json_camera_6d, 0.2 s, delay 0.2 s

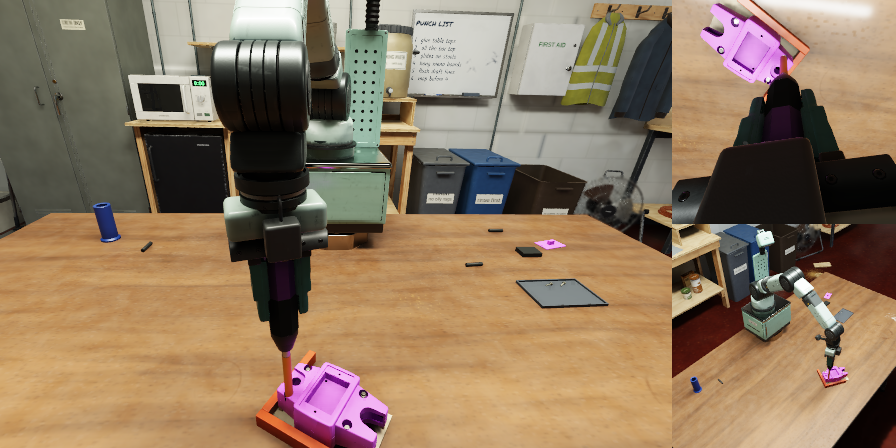R -61 88 374, 0 91 41, -95 13 -29, 32. Camera 1187, 3 -91 -41
{"arm": {"position": [-0.061, 0.088, 0.374], "rotation": [0.320, 0.392, -0.862, -0.947, 0.128, -0.293], "gripper": 0.032}}

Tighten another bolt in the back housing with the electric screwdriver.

{"arm": {"position": [-0.055, 0.079, 0.372], "rotation": [0.320, 0.391, -0.863, -0.947, 0.117, -0.298], "gripper": 0.000}}
